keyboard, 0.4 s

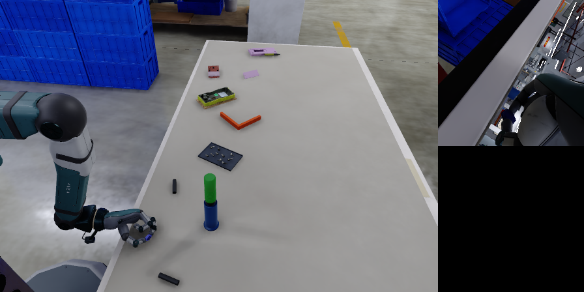R -201 768 468, 76 25 -59, 61 0 79, 7, tips 18 31 107, 18 61 108, 6 44 66. Base. Camera 1551, 0 66 75, 100 0 0

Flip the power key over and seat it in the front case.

> a2 f1 w2 k5 q1 l7 thumb 0 -4 1 index -1 8 2 middle 0 0 1
